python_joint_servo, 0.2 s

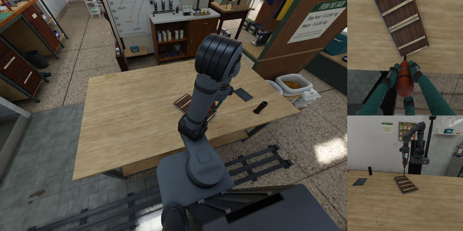R joints 0 54 1 130 -15 57 65, 359 -193 193, 1 0 -100, 71 -70 0, 33. Torso joints 710. Base. Camera 8 148 773, 54 -16 -83, -29 -96 0
arm.servo_j([0.004, 0.939, 0.014, 2.272, -0.260, 0.998, 1.140])
arm.gripper.move(0.033)
torso.move(0.710)
base.move(0.000, 0.000, 0.000)

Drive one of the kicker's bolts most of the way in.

arm.servo_j([0.006, 0.938, 0.012, 2.268, -0.262, 1.006, 1.135])
arm.gripper.move(0.000)
